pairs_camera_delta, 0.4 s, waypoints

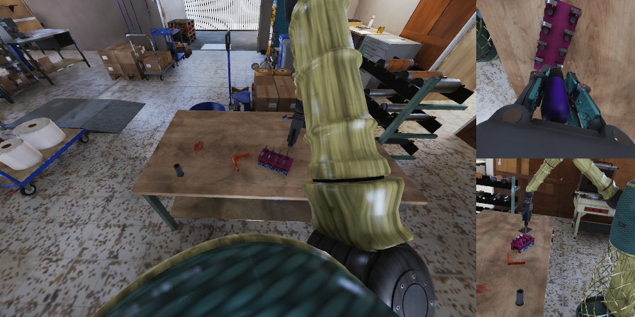R 323 -122 941, -1 68 73, 47 -65 60, 29. Base. Head -27 47. Camera 1618, 0 -68 -73

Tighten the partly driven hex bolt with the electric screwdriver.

position x=+0 y=-3 z=-3 rotation rx=-0.1 ry=+0.0 rz=+0.1 grip=-15 | base forward=+0 left=+0 turn_left=+0.0
